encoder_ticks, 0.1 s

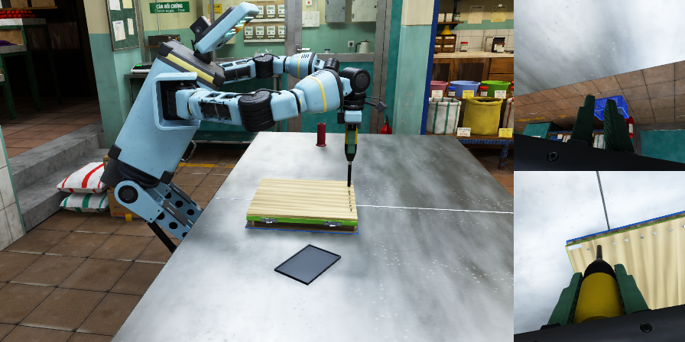R joints 121 52 -75 70 -95 104 33, 596 -433 182, 0 0 -100, -26 -96 0, 37. L joints 132 16 -110 42 -100 72 -112, 775 293 175, 40 34 -85, -64 77 0, 13. Torso joints 345. Base. Camera 215 -1663 563, 7 94 -34, 100 -8 -3
3424,2638,1192,2849,965,3228,2423,37,3545,2234,794,2529,911,2872,777,13,345,0,0,2048

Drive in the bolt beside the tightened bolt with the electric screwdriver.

3415,2639,1190,2851,963,3219,2423,0,3544,2232,794,2525,912,2872,775,13,345,0,0,2048
